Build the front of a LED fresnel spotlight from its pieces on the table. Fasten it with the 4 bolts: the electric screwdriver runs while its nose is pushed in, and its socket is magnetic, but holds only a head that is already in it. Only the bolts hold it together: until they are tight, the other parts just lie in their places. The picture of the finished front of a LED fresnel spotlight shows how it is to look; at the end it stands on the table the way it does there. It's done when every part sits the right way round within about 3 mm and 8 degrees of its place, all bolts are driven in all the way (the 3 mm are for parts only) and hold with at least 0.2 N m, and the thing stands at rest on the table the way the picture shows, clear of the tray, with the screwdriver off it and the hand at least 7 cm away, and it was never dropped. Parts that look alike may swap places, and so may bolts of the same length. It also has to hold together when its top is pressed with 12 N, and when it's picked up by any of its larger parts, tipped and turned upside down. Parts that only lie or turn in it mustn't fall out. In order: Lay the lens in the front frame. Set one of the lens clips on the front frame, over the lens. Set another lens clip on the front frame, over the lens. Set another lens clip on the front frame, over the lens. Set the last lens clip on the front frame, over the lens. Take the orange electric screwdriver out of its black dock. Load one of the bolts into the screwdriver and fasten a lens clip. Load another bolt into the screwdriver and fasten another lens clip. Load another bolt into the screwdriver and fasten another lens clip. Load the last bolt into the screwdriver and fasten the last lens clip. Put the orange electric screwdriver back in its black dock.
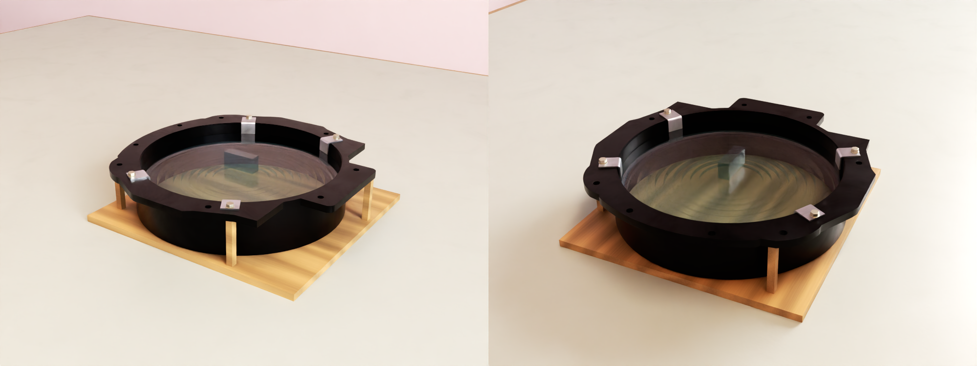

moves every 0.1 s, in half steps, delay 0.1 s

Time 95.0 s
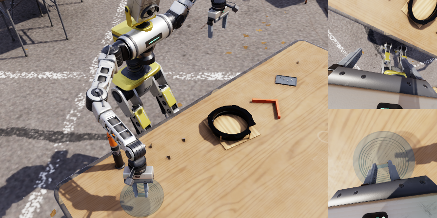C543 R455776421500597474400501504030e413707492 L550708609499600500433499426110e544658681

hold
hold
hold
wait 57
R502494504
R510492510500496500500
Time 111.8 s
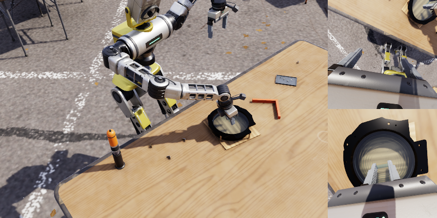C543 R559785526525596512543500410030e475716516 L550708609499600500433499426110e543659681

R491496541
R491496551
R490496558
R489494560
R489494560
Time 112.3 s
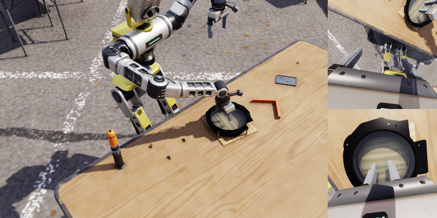C543 R557785534525596511543499410030e475714515 L550708609499600500433499426110e543659681

R489496563
R489496563
R489494560
R490494555
R490494555
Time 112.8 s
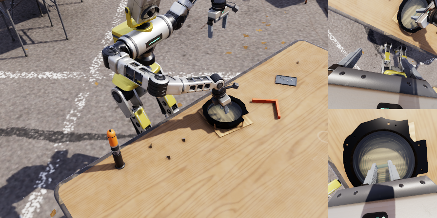C543 R554785548525596511543499410030e476713516 L550708609499600500433499426110e543659681

R491494551
R493496545
R494496533
R496496525
R498496519
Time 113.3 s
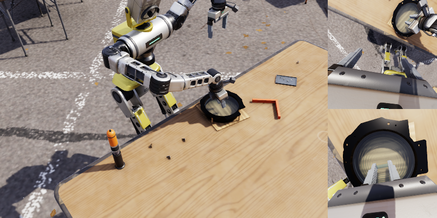C543 R552785558525596511543499410030e478712519 L550708609499600500433499426110e543659681

hold
hold
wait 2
R500498513502498501518
hold
hold
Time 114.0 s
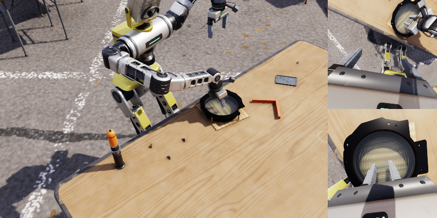C543 R552785560524596512543500410047e478712519 L550708609499600500433499426110e543659681

hold
hold
R499490494
R500478490
R502462491
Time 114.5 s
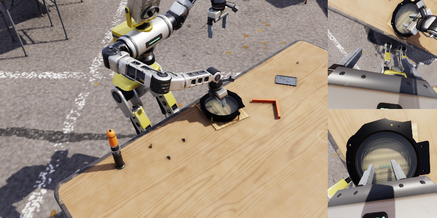C543 R552784560524596512544500410048e478712519 L550708610499600500433499426110e543659681

R502450497
R500452500
R499466502
R500484500
R501494498
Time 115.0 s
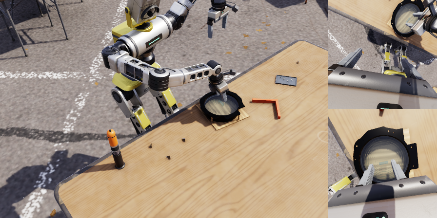C543 R552773559524596512544500410048e477706518 L549708609499600500433499426110e543659681

hold
hold
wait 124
L502500501500498500500
L506500505497496500500
L509498507496494502500e496506515
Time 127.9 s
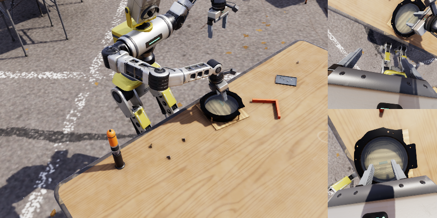C543 R552772559524596512544500410048e477706518 L550708610499600500433499426110e543659681

L511498511496490502500
L515498514493488502500e492508524
L519500518490486503500
L520500520489484504500e489516530
L521502522491484505500e485516532
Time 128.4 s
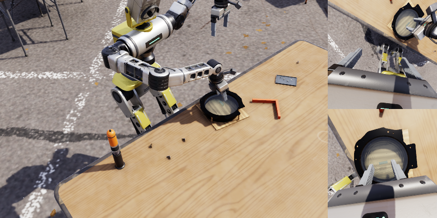C543 R552772559524596512544500410048e477706518 L553708613497600493441493420110e542662687

L523502523488482506500e487520533
L524506524487480507500e489528537
L523508526485480509500e490532538
L523512523483482509500e492538537
L521514519481482511500e493542535
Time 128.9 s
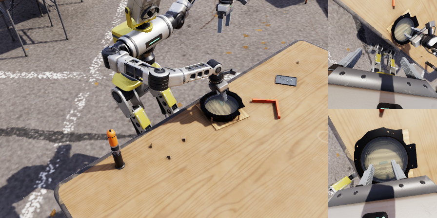C543 R552772559524596512544500410048e477706518 L559709619493598481457479412110e539669696

L521518516482482514500e495546532
L519522512481482515500e501548528
L515526507481486518500
L511528499481488518500
L510530490481490518500e509556512
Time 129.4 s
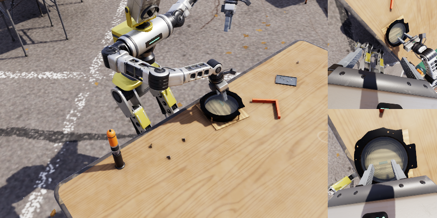C543 R552772559524596512544500410048e477705518 L565714623484591461475458413110e539682705

L505530484482492516500e514556505
L501532476484496518500e518556499
L497532468485500519500e525552491
L494532459485502519500e528550484
L491528453488504516500
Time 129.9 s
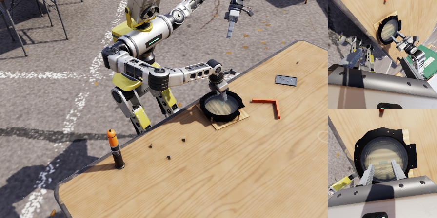C543 R552773559524596512544500410048e477706518 L566723618472579446489441420110e543697706

L485526451491506515500
L481522447495508514500e533530467
L479520446497510510500e534520463
Re498500499 L477520444498510509500e534510460
L476520446499510507500e532504459
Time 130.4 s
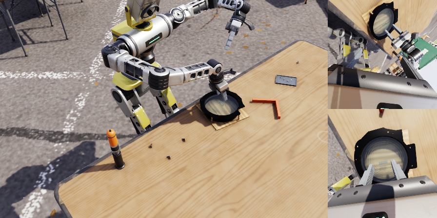C543 R552772559524596512543500410048e477704518 L562728605459571442493434425110e552707697

L477516449502512504500e532498459
L476514456504512501500e530490458
L478514460508510499500e526484460
L480514464510508497500e524480460
Re500504497 L481514470508508496500e518474464
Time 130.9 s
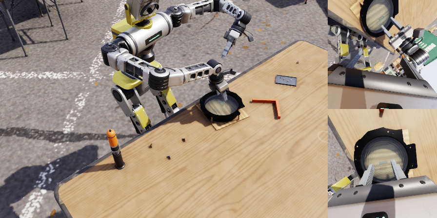C543 R552772559524596512543500410048e477705518 L555734590450570450487436424110e560706686

L487514475509506495500e516472467
L492510481511506493500e512470469
Re500500497 L494510485512504491500e508466471
L497514488510504490500e504468475
Re498504496 L500510490509502492500e500472477
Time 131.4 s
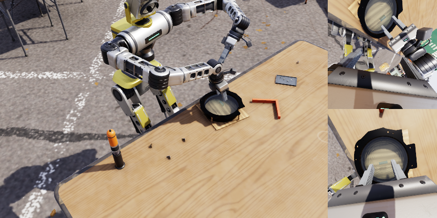C543 R552773559524596512544500410048e477705518 L552737584451577460479445419110e565698677

R500496500 L502506494509500492500e499470482
L504504498509500492500
L504506498508500493500e501476486
L506506499506500495500
L506504499504500495500e498482493
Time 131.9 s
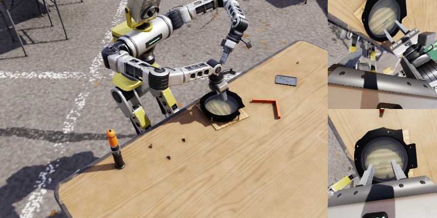C543 R552772559524596512544500410048e477705518 L552739582457584467474454415110e565691672

L504504501502500497500
L502500501502500497500
L500500500
hold
hold
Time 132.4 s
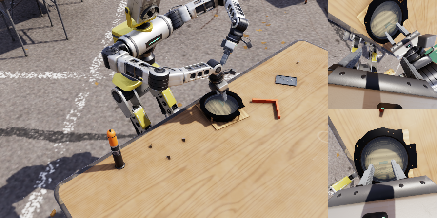C543 R552772559524596512544500410048e477705518 L553740582459586469473457414110e565688670

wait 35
R497500498500498500465
R492498491500494500500
R482496481497488500500
R469494468493480502500
R460494456490474503500
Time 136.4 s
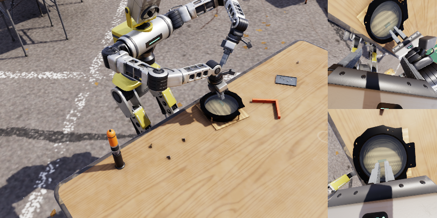C543 R550772557523596512548500412013e475705516 L553740582459586469473457414110e565688670

R455496450490470503500
R451498446489468504500
R451498446491468505500
R451500449492468504500
R449504448492468504500
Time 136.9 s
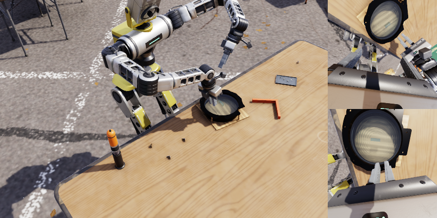C543 R538771543518598509570494429013e465703507 L553740582459586469473457414110e565688670

R449506448491468505500
R449506448492468507500
R451508449494468505500
R449512448494468505500
R448516447492468507500
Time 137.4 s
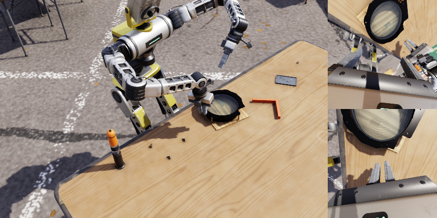C543 R524772529512599506588493454013e452702499 L553740582459586469473457414110e565688670

R449518448492466507500
R452518448495466506500e460498486
R452518448495466506500
R455520450495468506500
R458524452495470506500
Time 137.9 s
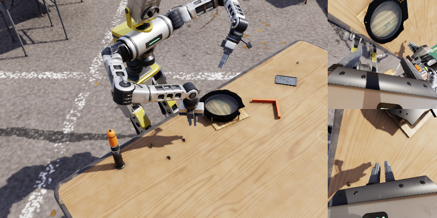C543 R511777515505600503599496484013e441703495 L553740582459586469473457414110e564688670

R462528458495472506500
R471530469496478505500
R479532481498488503500
R489526491
R500516497500498500500
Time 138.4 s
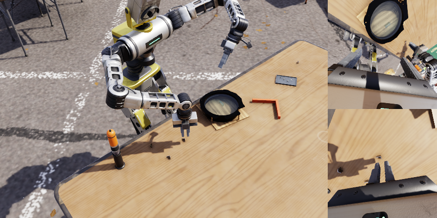C543 R502785505500600500600500506013e434706493 L553740582459586469473457414110e564688670

R502508501
hold
hold
hold
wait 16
R500504500
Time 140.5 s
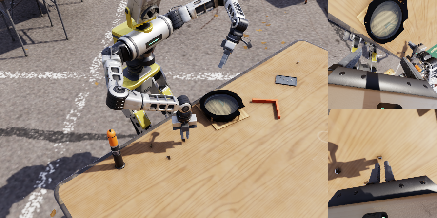C543 R501787505500600500600500507013e435707493 L553740582459586469473457414110e564688670

R500512500
R500522500
R500530500501498498500
R500530500
R500524500
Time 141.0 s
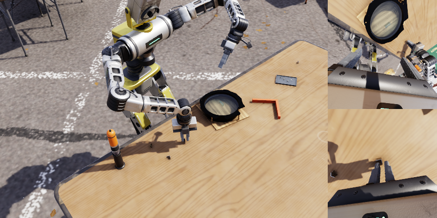C543 R501792505500600501600499508013e435709493 L553740582459586469473457414110e564688670

R500516500
R500510500
R500506500
hold
hold
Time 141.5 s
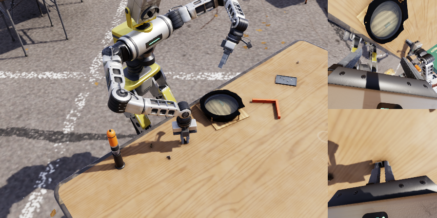C543 R501795505501600501600499508013e436711494 L553740582459586469473457414110e564688670

hold
hold
hold
R500500500500500500487
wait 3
R500496500
R500488500
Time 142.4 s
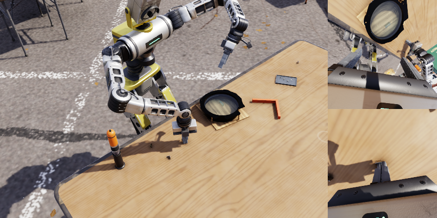C543 R501795505501600501600499508000e436711494 L553740582459586469473457414110e564688670

R500476500
R498466499
R498466499
R500472500e500480500
R502484501
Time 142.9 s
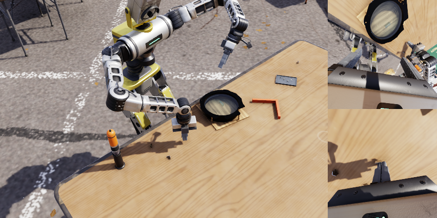C543 R501789505501600501600499508000e434708493 L553740582459586469473457414110e564688670

R502494501
hold
hold
hold
hold
hold
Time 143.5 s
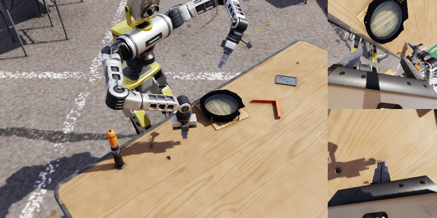C543 R501787505501600501600499508000e434706493 L553740582459586469473457414110e565687670

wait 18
L498500499500500500460
R502494501502500501500 L492500491500500500460
R502488504504502501500 L482500481500500500460
R505480514510508497500 L469500465500500500460
R510474523516512495500 L457500451500500500461
R515472532523514493500 L449504442
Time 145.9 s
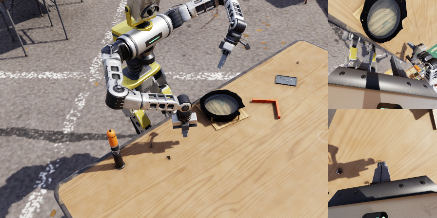C543 R502784507501600504600499506000e434706493 L549740578459586469473457414033e565686666

R517476536528516494500 L446508440e505480438
R518478539529518495500 L444514441
R518478539529518495500 L446520443
R518478542531516496500 L449530445
R520478543531516496500 L455536450497500500500e495498438
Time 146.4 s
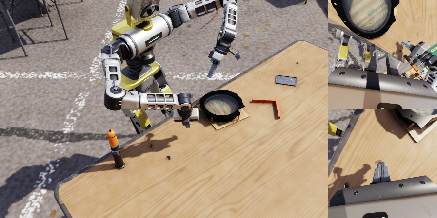C543 R506777516509596528599494489000e432707493 L534743562459586470473457414023e567682649

R519478540530516498500 L464540462
R518478542531516499500 L472540473
R520478543531514499500 L482532484
R520480543531514499500 L491520493
R519482540532514502500 L497510498
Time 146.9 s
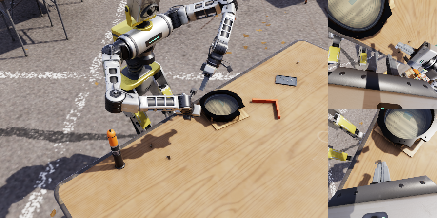C543 R512771528517584552596498474000e432711493 L525753553459586469473456414023e566684636

R519482540532514502500
R521482542532514502500 L500500500
R521482542533512503500
R520484543533512503500
R520486543532512505500e511522506
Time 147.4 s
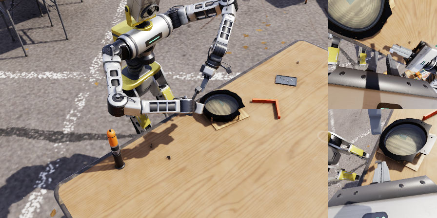C543 R517767538523567570593508463000e434717494 L525755552459586469473456414023e566684635

R519488540532510505500
R516490535529508505500
R512492527522506504500
R508494516513504503500
R504498508507502501500
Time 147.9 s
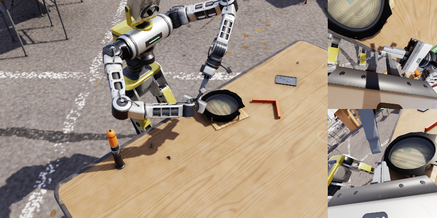C543 R522763549527545585588524459000e436724496 L525754552459586469473456414023e566684635

hold
hold
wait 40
L498504499
L494510495501500498500
L492518491
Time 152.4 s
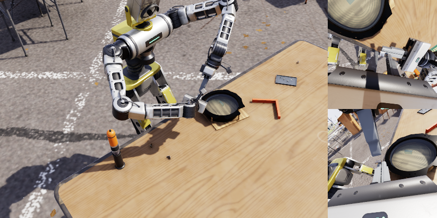C543 R522763550528542586588526459000e436725496 L525755552459586469473456414023e566684635

L490520490
L492518494
L494512495
L497506498
L498502499501500498500
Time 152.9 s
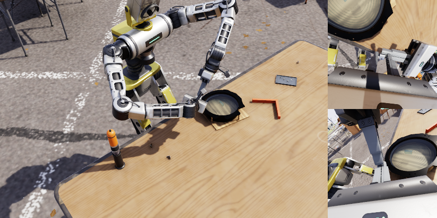C543 R522763550528542586588526459000e436725496 L523759550460586469473457414023e565686631

hold
L500500500
hold
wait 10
L500500500500500500494
hold
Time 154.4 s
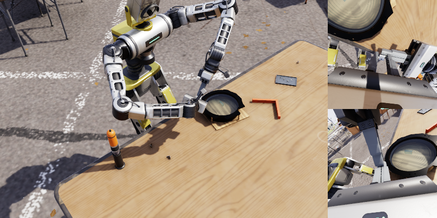C543 R522763550528542586588526459000e436725496 L522759550461587470472458414023e565685631

L500500500500500500494
hold
L500500500500500500495
hold
hold
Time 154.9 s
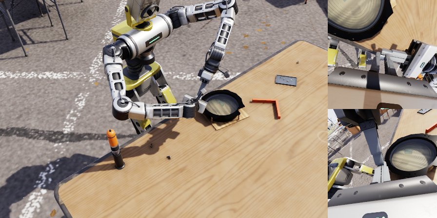C543 R522763550528542586588526459000e436725496 L522759550461587470472458414013e565685631

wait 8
R500500500500500500514
R500500500500500500512
hold
hold
hold
hold
R498498496 L502496501
R497494488 L505488504
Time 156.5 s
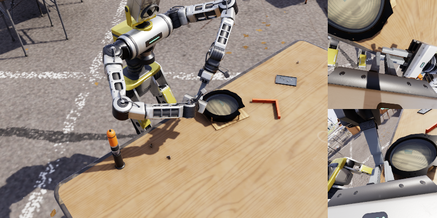C543 R522763550528542586588526459012e436725496 L522759550461587470472458414013e565685631

R490486474 L509482505502498501500
R480480461 L514480505504494501500
R466480453 L516484502510486500500
R454482449 L515496494516478499500e488476486
R447488448 L514506488518474499500
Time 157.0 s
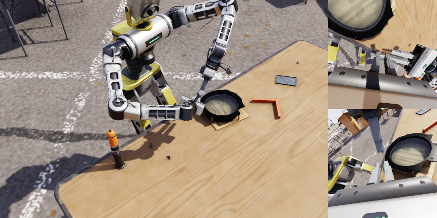C543 R518759542528542586587526459012e431723495 L525755551462588471477461411013e565683633

R444494451e451484495 L514512488517472498500
R452500460 L514514488517470498500
R465502473 L513516487517470498500
R479504484 L514516488518470496500
L514514488515468497500
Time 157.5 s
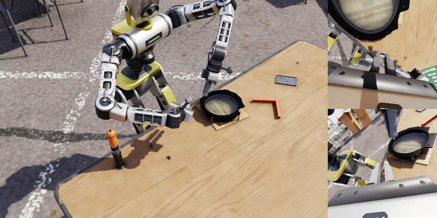C543 R505758531528542586587526459012e419720494 L529758548470593477502477403013e561678625

L513514490515468497500
L513516490515470497500
L511518489515470494500
L511516489515468494500
L513516490514466495500e485504473
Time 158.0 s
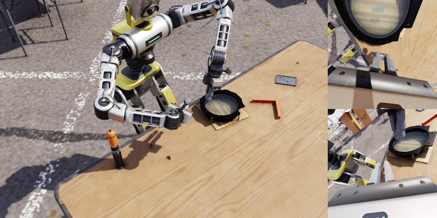C543 R504758530528542586588526459012e418720494 L532762546478596483527490404013e556676616

R500500500 L512518491512468494500e492514478
L510518490512468494500e493518479
L511516489512466491500
L512518491512466491500e487510475
L512518491511468493500e493516477
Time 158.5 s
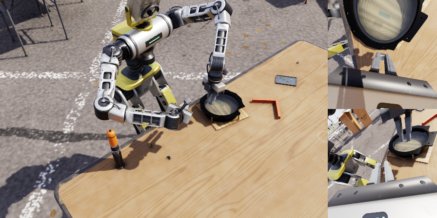C543 R504758530528542586588526459012e418720494 L536767542489599491558500419013e553678609

L512520491509468492500e494522478
L510520490507468491500e493524479
L508526493507472491500
L506532495506480495500
L504532495502488497500
